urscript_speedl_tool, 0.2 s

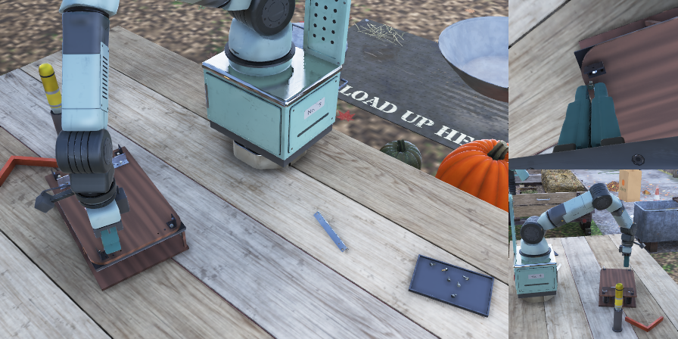R -277 763 669, 0 100 1, -43 0 90, 6. Camera 871, -1 66 75, 100 1 0

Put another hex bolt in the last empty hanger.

speedl(in_tool([0.014, 0.001, 0.032, 0.00, 0.00, 0.00]), a=5)
rq_move(255)
